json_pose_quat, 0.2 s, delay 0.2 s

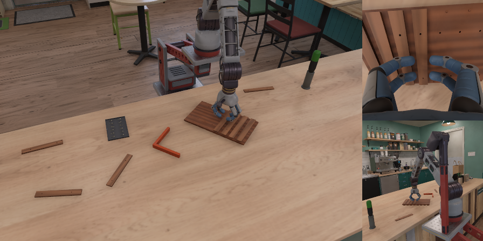R 859 -172 33, 0 0 -100, -83 -56 0, 26, tips 18 -21 130, 18 20 130, -18 21 131, -18 -21 130. Base. Camera 1755 -760 928, -70 28 -66, 38 93 0
{"arm": {"position": [0.859, -0.172, 0.033], "rotation": [0.000, -0.883, 0.470, -0.001], "gripper": 0.026, "thumb": [0.018, -0.021, 0.130], "index": [0.018, 0.020, 0.130], "middle": [-0.018, 0.021, 0.131], "ring": [-0.018, -0.021, 0.130]}, "base": [0.000, 0.000, 0.000]}

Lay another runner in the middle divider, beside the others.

{"arm": {"position": [0.857, -0.168, 0.041], "rotation": [0.005, -0.889, 0.458, -0.001], "gripper": 0.035, "thumb": [0.018, -0.027, 0.130], "index": [0.018, 0.027, 0.130], "middle": [-0.018, 0.027, 0.130], "ring": [-0.018, -0.027, 0.130]}}
